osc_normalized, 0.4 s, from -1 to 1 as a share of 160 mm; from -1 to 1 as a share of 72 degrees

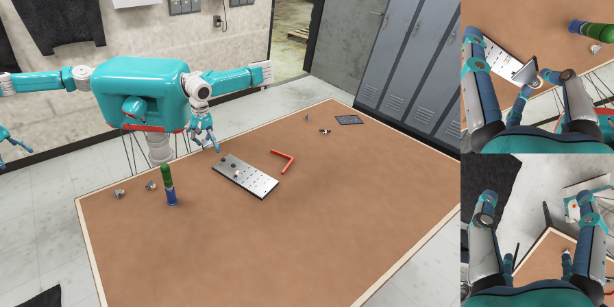R 478 -373 253, -1 0 -100, -46 89 0, 126, tips 0 -73 123, 72 0 123, 0 72 123, -72 0 123. L 347 365 300, 0 -1 -100, 80 -60 0, 18, tips 0 15 123, 87 0 116, 0 -17 124, -87 0 116. Base. Camera 1101 583 895, -76 -11 -65, -15 99 0

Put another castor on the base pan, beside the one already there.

[-0.088, -0.041, 0.002, -0.001, 0.002, -0.033, -1.00, 0.000, 0.000, 0.000, 0.000, 0.000, 0.000, 0.000, 0.000, 0.000, 0.000, 0.000, 0.000, 0.078, -0.020, 0.000, 0.003, 0.000, -0.024, 0.94, 0.000, 0.000, 0.000, 0.000, 0.000, 0.000, 0.000, 0.000, 0.000, 0.000, 0.000, 0.000, 0.028, -0.051, 0.154]
